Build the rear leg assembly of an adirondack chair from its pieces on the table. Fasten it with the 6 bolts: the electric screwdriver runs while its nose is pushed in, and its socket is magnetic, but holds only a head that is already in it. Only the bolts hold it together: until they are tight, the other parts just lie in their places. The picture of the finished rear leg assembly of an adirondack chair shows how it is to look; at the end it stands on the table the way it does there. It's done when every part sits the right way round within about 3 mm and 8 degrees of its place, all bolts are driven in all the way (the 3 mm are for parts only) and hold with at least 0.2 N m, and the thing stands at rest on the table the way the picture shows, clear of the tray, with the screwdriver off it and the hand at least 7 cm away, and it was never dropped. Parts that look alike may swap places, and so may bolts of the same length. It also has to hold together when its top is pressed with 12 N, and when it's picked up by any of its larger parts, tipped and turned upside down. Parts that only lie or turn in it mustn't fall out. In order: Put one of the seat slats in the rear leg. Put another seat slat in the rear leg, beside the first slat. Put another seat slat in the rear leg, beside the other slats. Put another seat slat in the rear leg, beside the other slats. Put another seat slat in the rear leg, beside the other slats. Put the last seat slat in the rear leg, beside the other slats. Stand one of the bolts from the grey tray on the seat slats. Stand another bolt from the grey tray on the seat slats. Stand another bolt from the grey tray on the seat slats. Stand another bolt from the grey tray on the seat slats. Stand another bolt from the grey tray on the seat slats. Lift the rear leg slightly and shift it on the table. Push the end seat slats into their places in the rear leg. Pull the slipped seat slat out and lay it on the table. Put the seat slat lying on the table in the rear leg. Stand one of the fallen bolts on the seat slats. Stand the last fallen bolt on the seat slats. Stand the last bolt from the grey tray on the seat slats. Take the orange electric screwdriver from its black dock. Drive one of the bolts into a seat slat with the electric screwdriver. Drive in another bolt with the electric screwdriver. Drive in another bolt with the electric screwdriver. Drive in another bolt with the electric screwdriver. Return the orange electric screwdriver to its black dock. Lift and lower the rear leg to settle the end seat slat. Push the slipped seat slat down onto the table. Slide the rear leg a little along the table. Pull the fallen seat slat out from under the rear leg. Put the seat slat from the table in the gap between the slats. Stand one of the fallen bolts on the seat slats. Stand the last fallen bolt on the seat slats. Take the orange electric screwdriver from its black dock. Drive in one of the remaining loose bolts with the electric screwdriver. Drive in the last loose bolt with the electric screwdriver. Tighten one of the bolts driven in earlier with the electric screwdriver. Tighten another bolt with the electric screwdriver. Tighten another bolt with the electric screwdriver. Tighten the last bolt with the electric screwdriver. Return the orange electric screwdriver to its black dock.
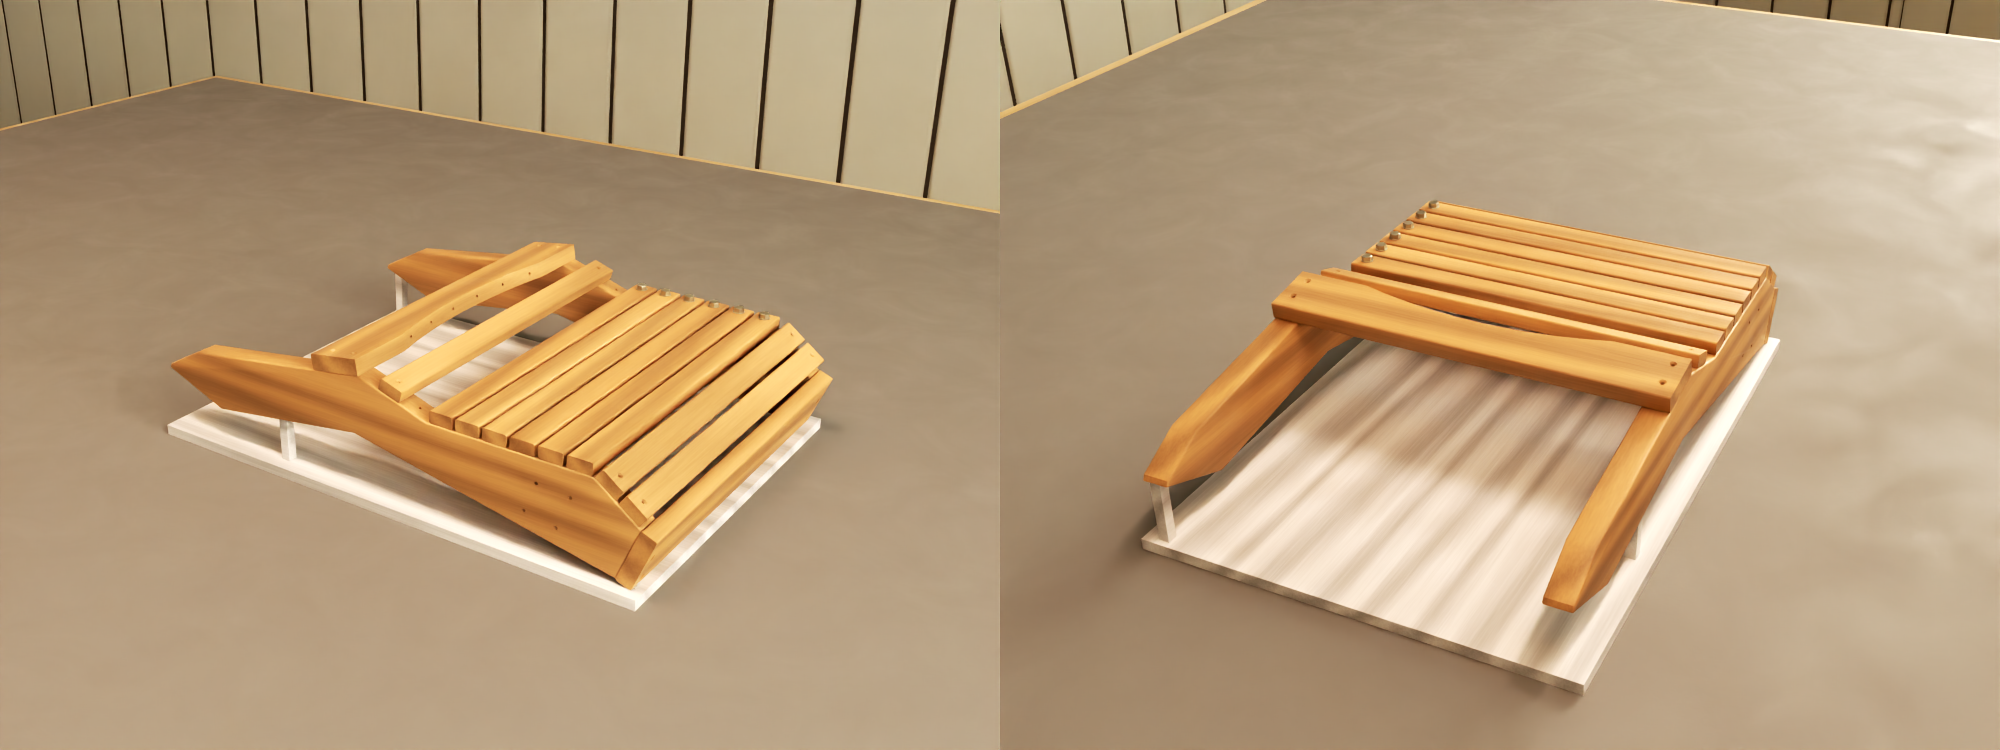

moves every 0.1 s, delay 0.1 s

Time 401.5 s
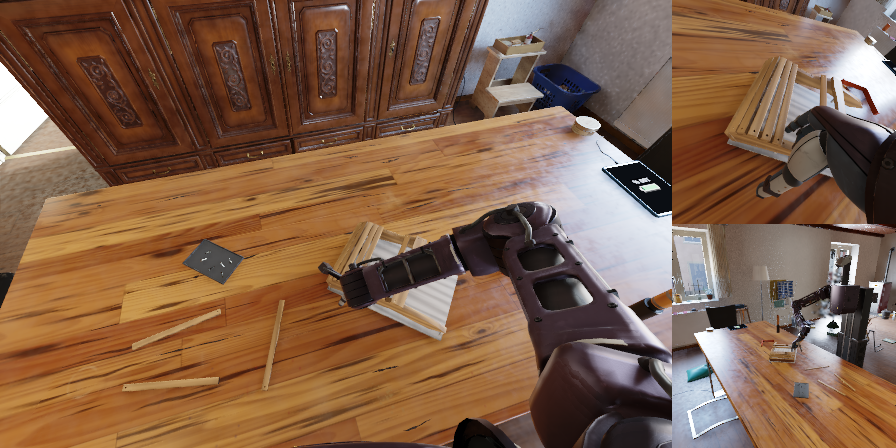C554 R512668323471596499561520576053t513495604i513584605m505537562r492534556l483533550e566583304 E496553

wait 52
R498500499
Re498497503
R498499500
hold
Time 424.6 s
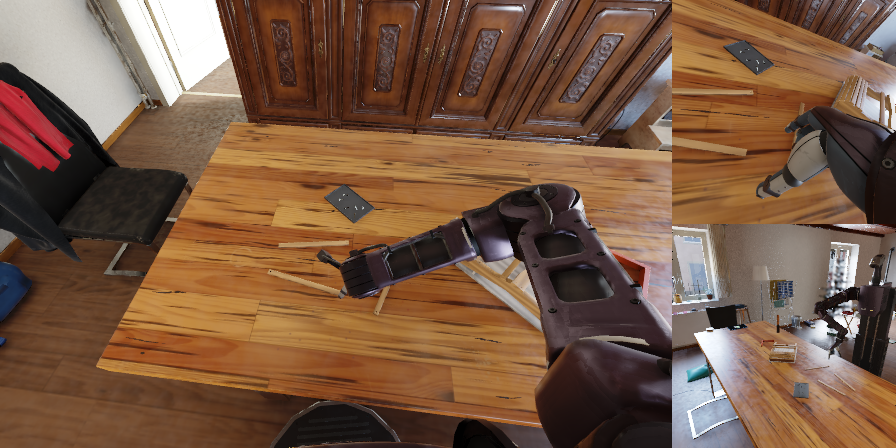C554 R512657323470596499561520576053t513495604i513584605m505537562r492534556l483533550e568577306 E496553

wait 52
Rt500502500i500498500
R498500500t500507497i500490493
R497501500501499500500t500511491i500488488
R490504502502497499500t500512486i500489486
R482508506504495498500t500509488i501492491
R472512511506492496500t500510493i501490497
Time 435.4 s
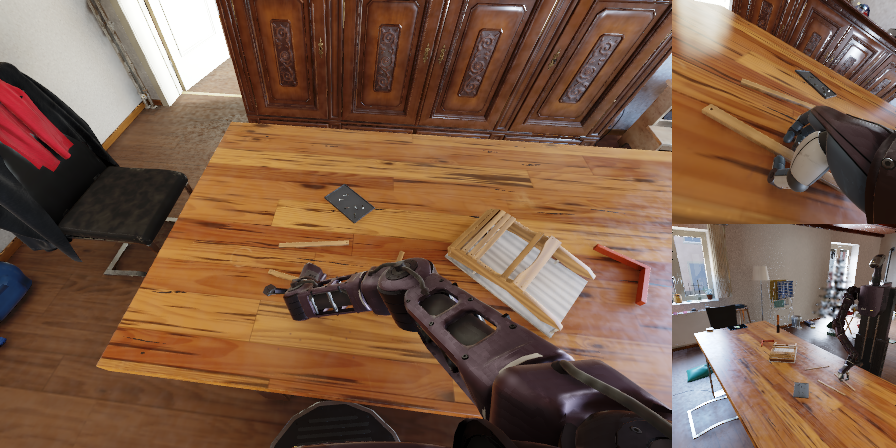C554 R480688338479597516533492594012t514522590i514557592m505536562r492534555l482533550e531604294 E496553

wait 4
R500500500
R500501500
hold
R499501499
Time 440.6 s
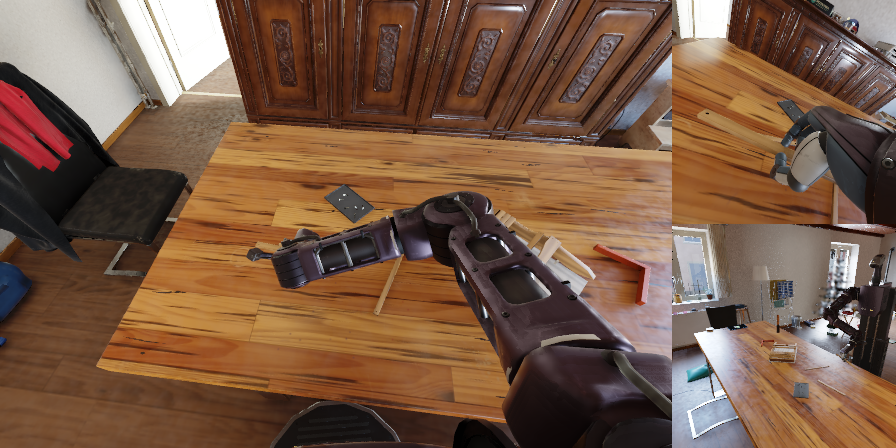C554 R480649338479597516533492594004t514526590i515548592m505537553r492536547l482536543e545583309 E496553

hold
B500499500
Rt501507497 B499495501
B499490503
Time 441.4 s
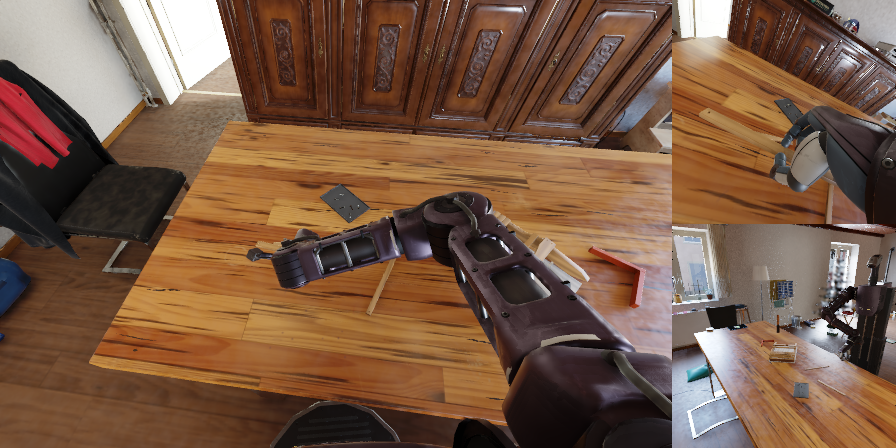C554 R480649337479597516533492594004t514526590i515548592m505537553r492536547l482536543e544583308 E496553

B495461509
B494456510
B494452512
Ri501494497 B494448513
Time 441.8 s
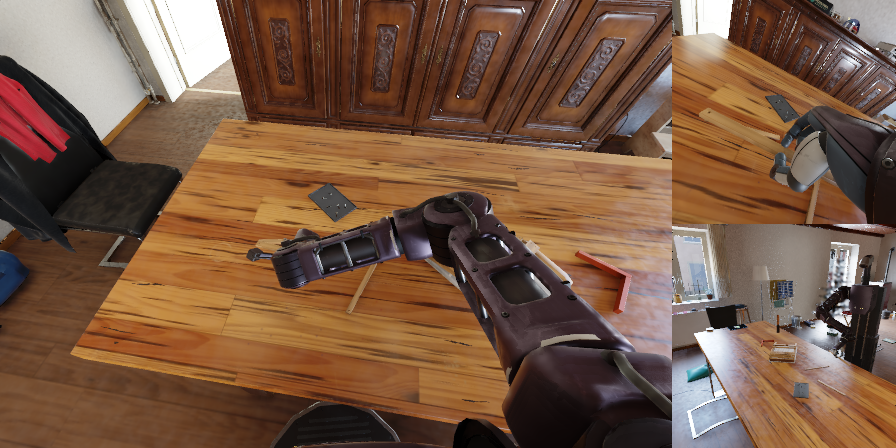C554 R480649338479597516533492594004t514526590i515548592m505537553r492536547l482536543e543583309 E496553

B493444514
B492439515
R501499499 B492437515
B492434516
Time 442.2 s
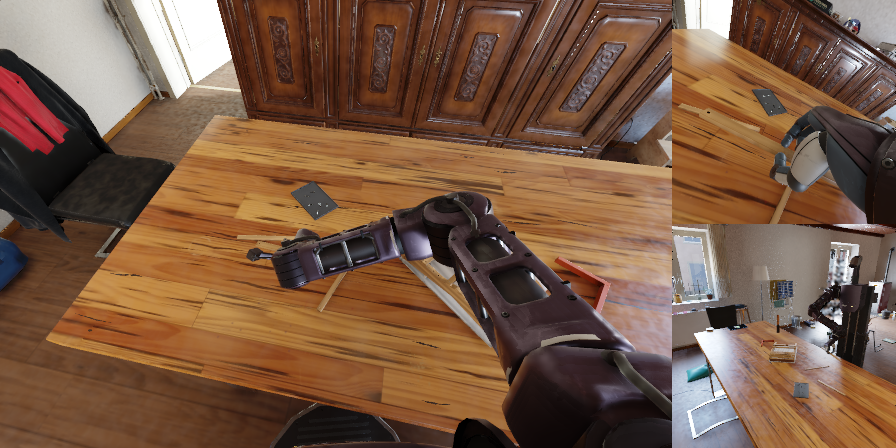C554 R480649338479597516533492594004t514526590i515548592m505537553r492536547l482536543e542583309 E496553

B492433516
B491430517
B491429517
B491428517
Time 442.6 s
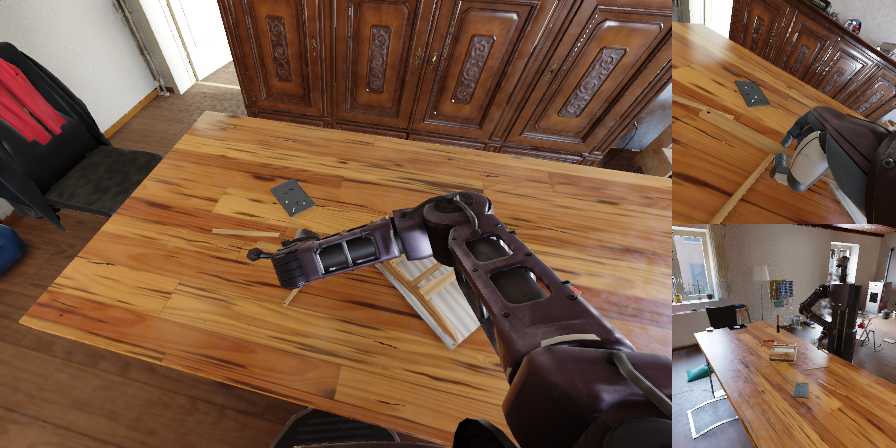C554 R480649337479597516533492594004t514526590i515548592m505537553r492536547l482536543e542583309 E496553

B492428517
B492429517
B491428518
B491431517
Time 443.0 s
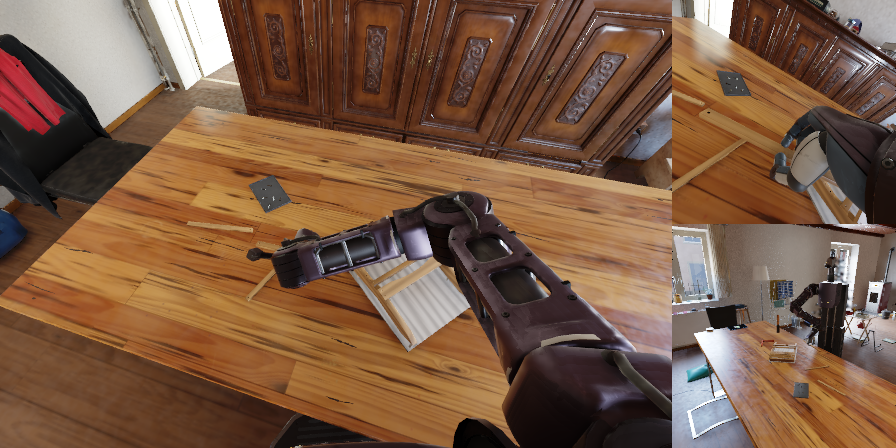C554 R480649338479596516533492594004t514526590i515548592m505537553r492536547l482536543e541583309 E496553

B492431517
B492435516
B492437515
B492440514
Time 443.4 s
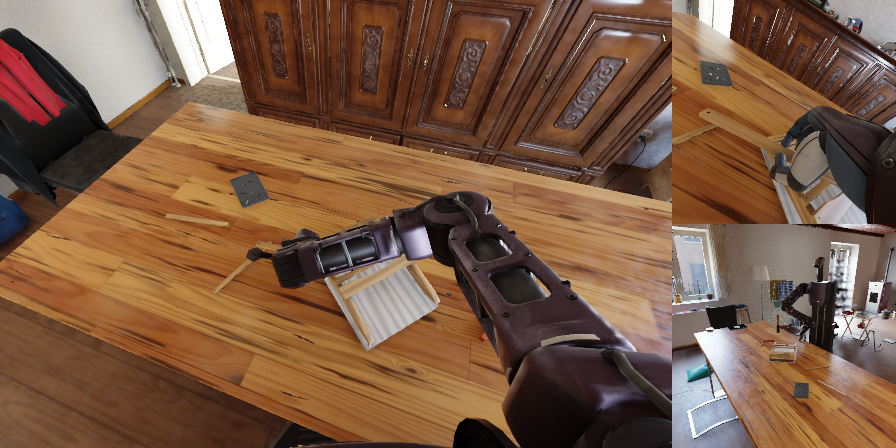C554 R480649338479596516533492594004t514526590i515548592m505537553r492536547l482536543e541583309 E496553

B493443514
B494447513
B494452512
B494456510
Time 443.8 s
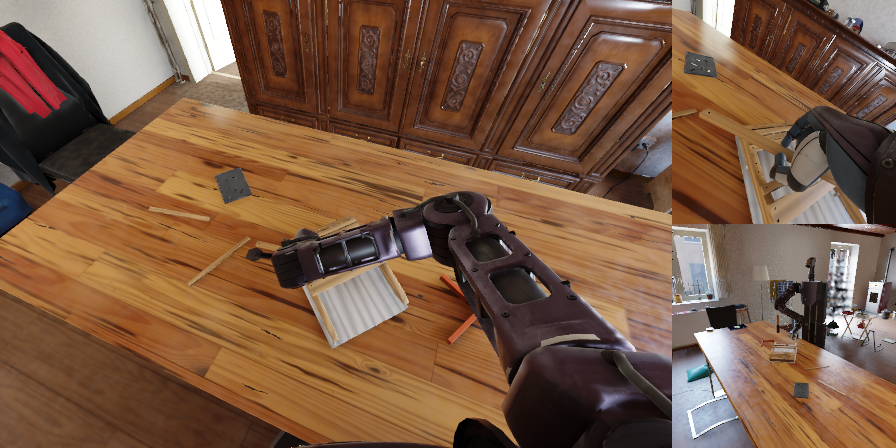C554 R480649338479596516533492594004t514526590i515548592m505537553r492536547l482536543e542583309 E496553

B495462509
B496466508
B496472507
B497477506
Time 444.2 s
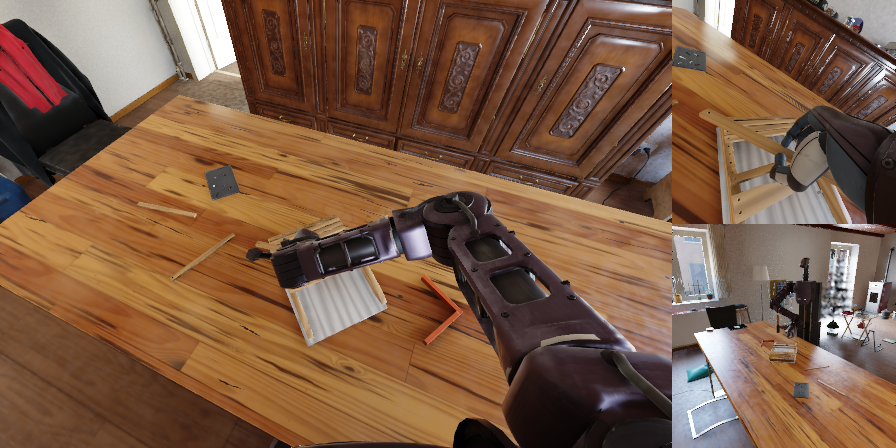C554 R480649338479596516533492594004t514526590i515548592m505537553r492536547l482536543e543583309 E496553

B498484504
B499490502
hold
hold
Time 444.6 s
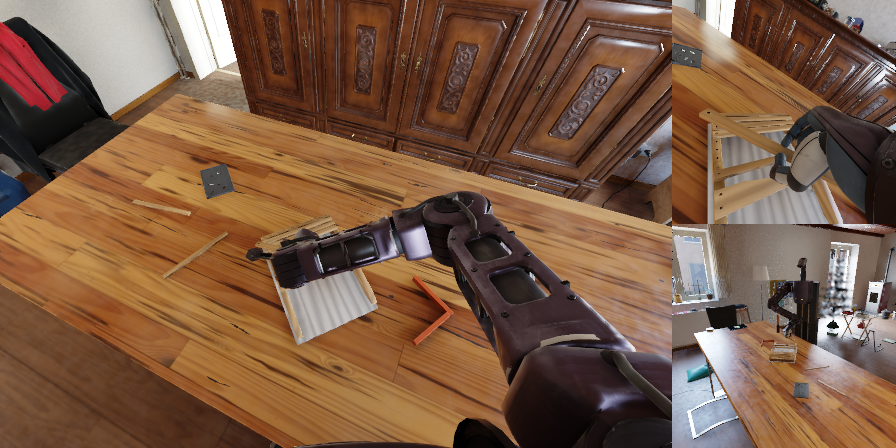C554 R480649338479596516533492594004t514526590i515548592m505537553r492536547l482536543e543583309 E496553

hold
hold
hold
hold
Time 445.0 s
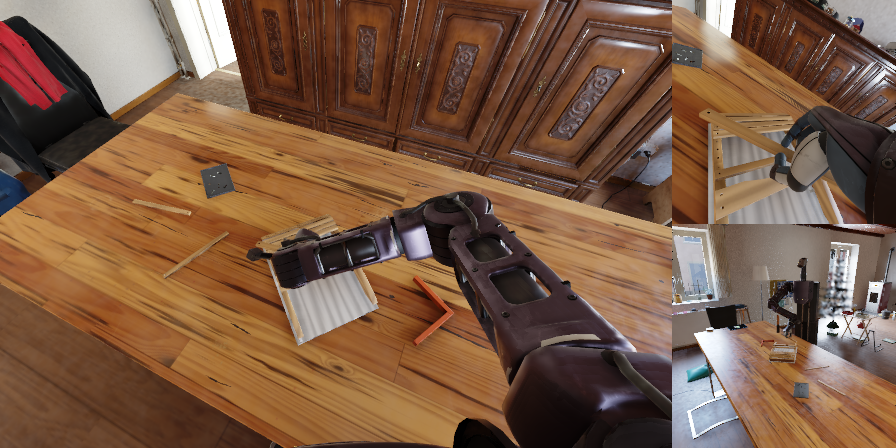C554 R480649338479597516533492594004t514526590i515548592m505537553r492536547l482536543e545583309 E496553

hold
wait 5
Re499496502
R499499499
Re498495505
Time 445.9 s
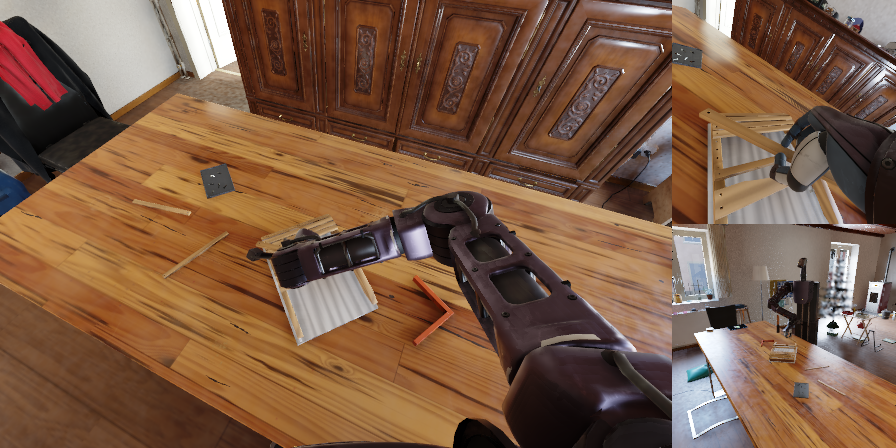C554 R480649338479596516533492594004t514526590i515548592m505537553r492536547l482536543e544583309 E496553

hold
Re497494507
hold
Re497493508
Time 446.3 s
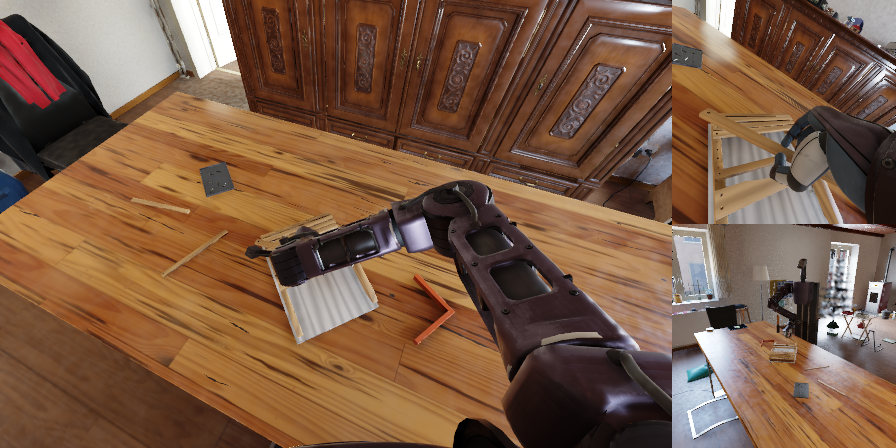C554 R480646337479596516533492594004t514526590i515548592m505537553r492536547l482536543e544578310 E496553

hold
R499499499e497495508
Re497495508
hold
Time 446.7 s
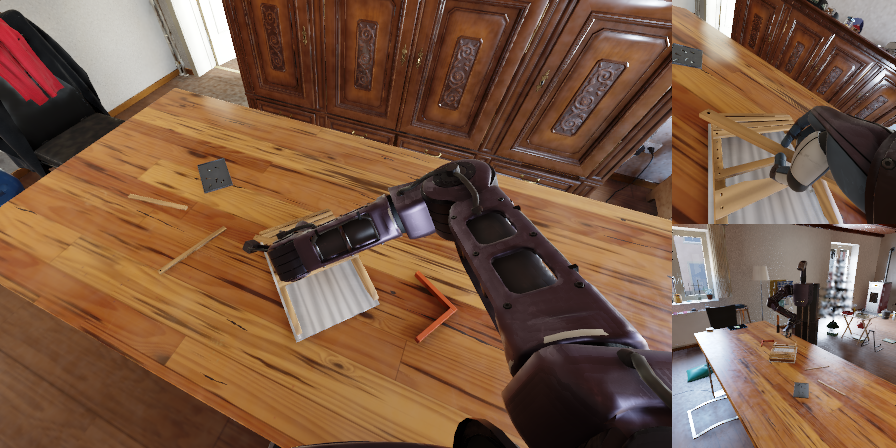C554 R480641338479596516533492594004t514526590i515548592m505537553r492536547l482536543e543572313 E496553

Re499497506
hold
hold
Re500500504
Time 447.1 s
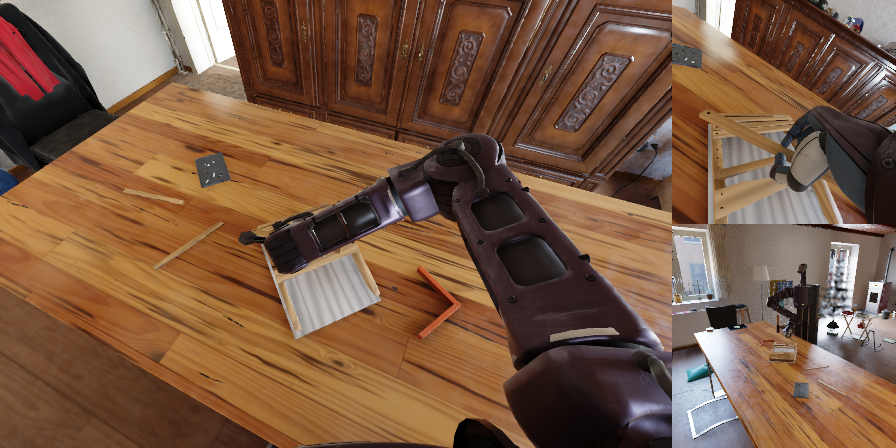C554 R480635337479596516532492594004t514526590i515548592m505537553r492536547l482536543e542564314 E496553

R500500499
hold
hold
Re501504501
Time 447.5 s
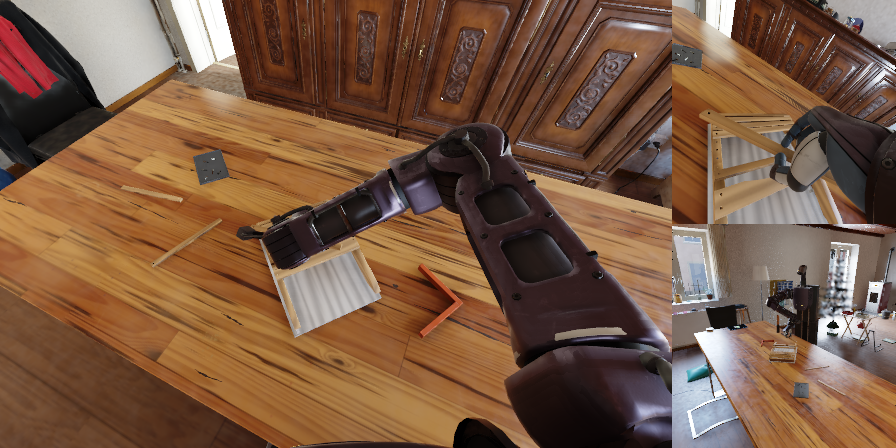C554 R480632337479596516533492594004t514526590i515548592m505537553r492536547l482536543e542561315 E496553

R499501499
Rt502507497
Re502503499
hold
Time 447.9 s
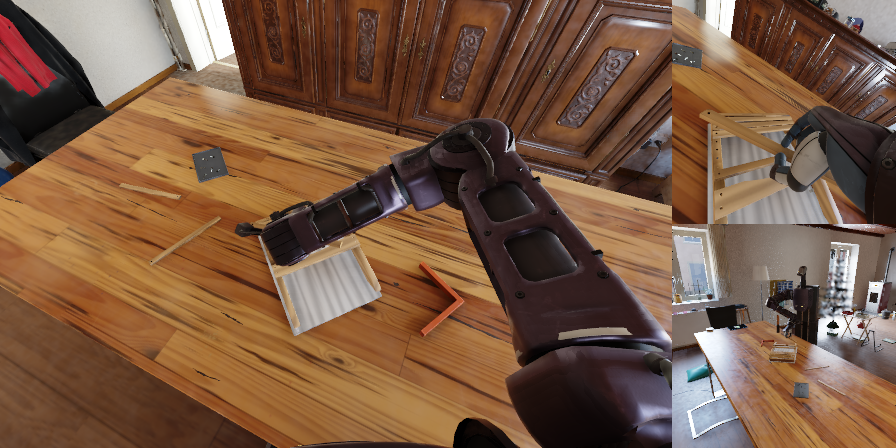C554 R480630338479597516533492594004t515526590i515548592m505537553r492536547l482536543e542560315 E496553

hold
Rt500507497e502504498
Re502504497
R499500499e502505497
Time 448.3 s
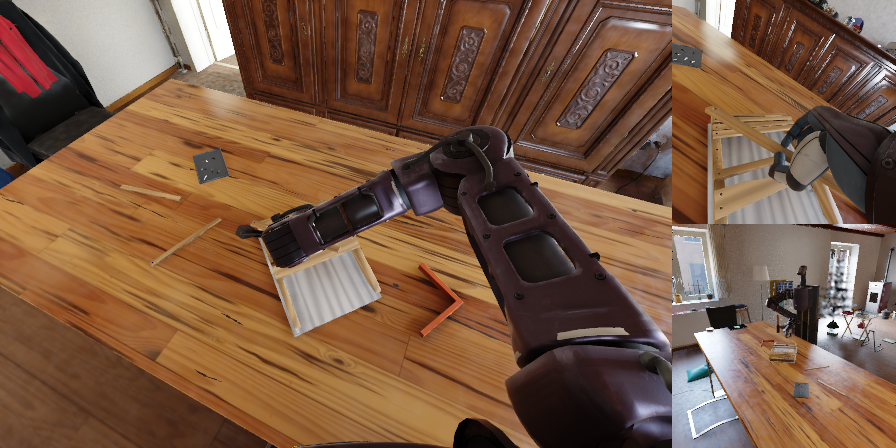C554 R480631338479597516533492594004t516527590i515548592m505537553r492536547l482536543e543562315 E496553

Re502504497
Re502504497
Re502504497
Re502504497
Re502504497
Re502504497
Re496493501
hold
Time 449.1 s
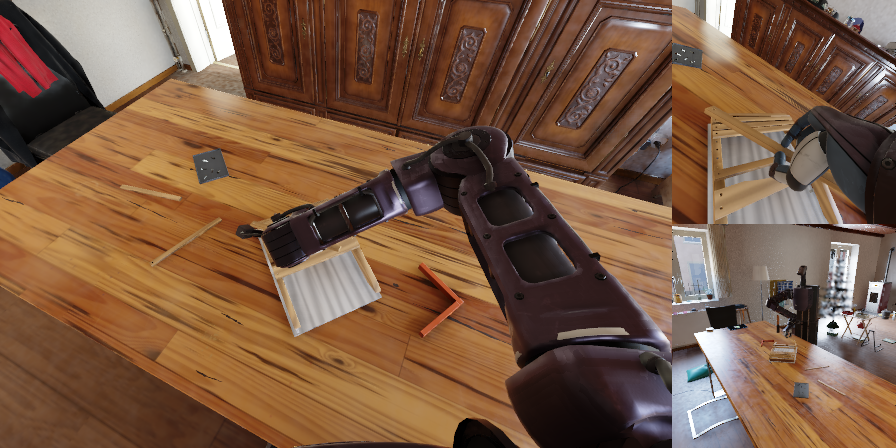C554 R480631338479597516533492594004t516527590i515548592m505537553r492536547l482536543e543562315 E496553

R499498499
R499495499
R500484499t499506497e499484501
R499471498e499470502
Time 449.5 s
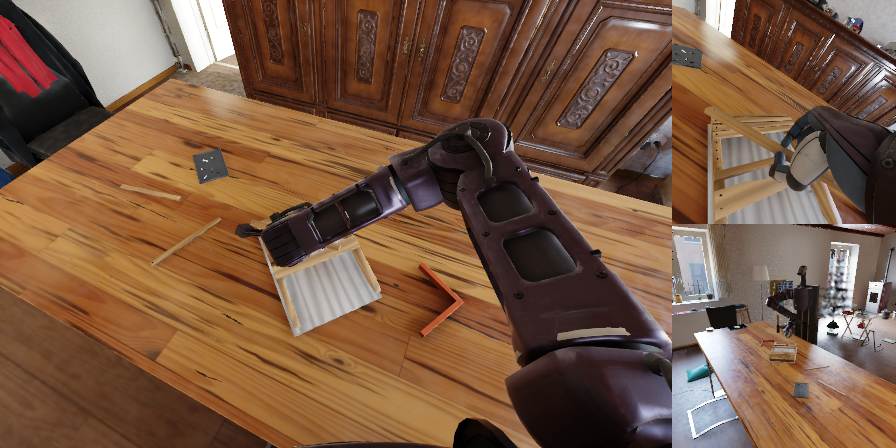C554 R480630338479597516533492594004t516527590i515548592m505537553r492536547l482536543e542560315 E496553

R499460498e499460501
R498455499e498454499
R498453500e495446495
R498459499e493447491
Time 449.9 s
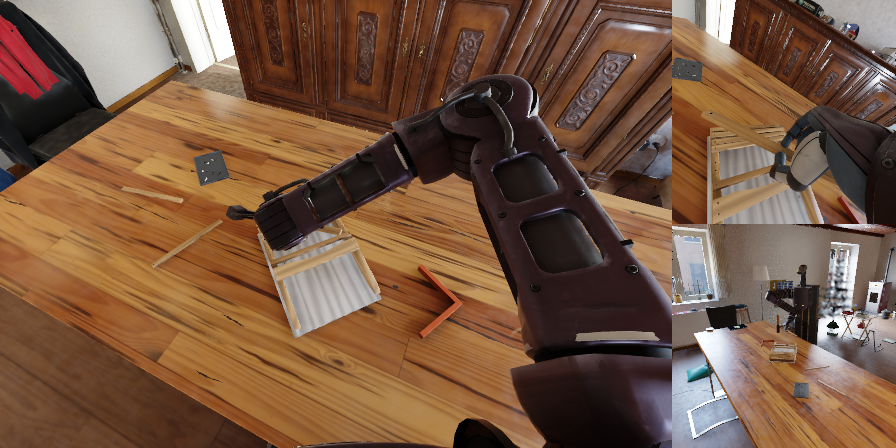C554 R480616338479596516533492594004t515527590i515548592m505537553r492536547l482536543e542547315 E496553

R499468499e494457490
R499480499e495472493
R499492499
hold
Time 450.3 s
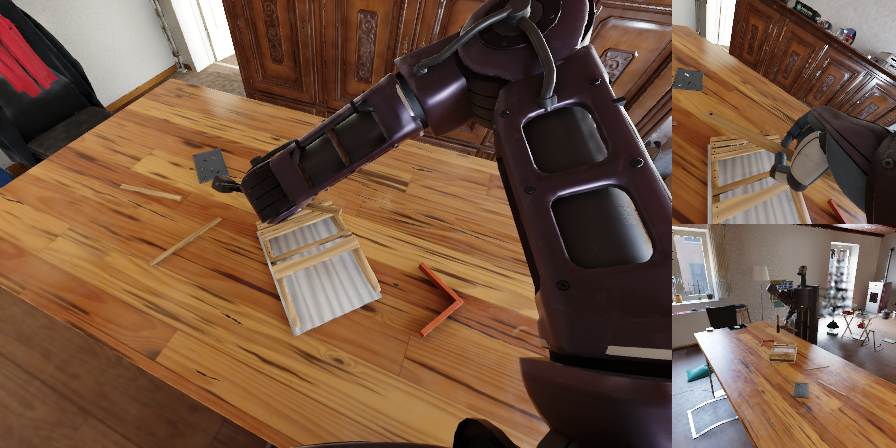C554 R480604338479596516533492594004t515527590i515548592m505537553r492536547l482536543e539529312 E496553

R500500500
hold
hold
R499500499
R499504499
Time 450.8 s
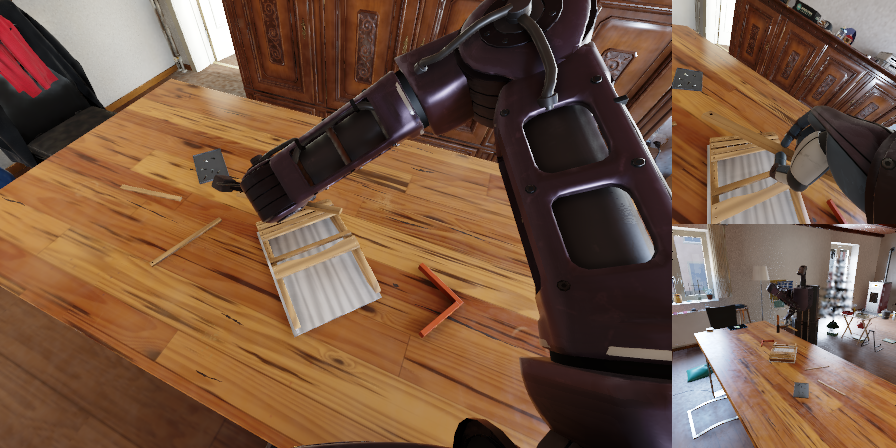C554 R480604338479597516533492594004t515527590i515548592m505537553r492536547l482536543e539529312 E496553

R499512499
R499520499e499519499
R499526499i501493496e500526497
R500532499e501533496
